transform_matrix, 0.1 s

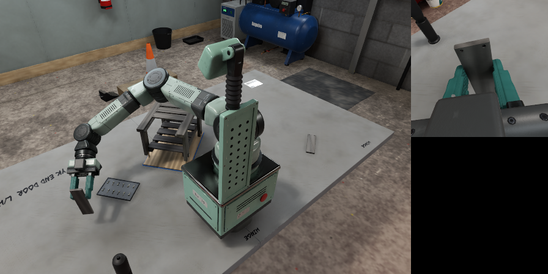R 269 422 915, -75 50 -43, 55 83 0, 37. Camera -491 473 1644, 63 -48 -61, -62 -79 -2
matrix: -0.361 0.553 -0.751 0.269 0.242 0.833 0.498 0.422 0.901 -0.002 -0.435 0.915; gripper: 0.037

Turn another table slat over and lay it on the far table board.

matrix: -0.400 0.658 -0.638 0.279 0.351 0.753 0.556 0.399 0.846 -0.002 -0.532 0.932; gripper: 0.001
